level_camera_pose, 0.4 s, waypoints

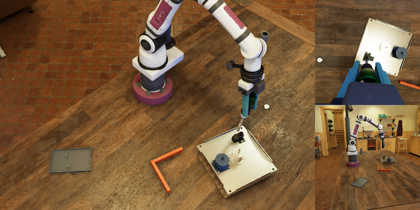R 325 899 672, 15 97 -18, -76 0 -65, 34. Camera 1880, 1 79 61, 100 -2 0
R581725418515597482424500435034

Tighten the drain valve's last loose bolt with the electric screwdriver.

R582728419515597482424500435023
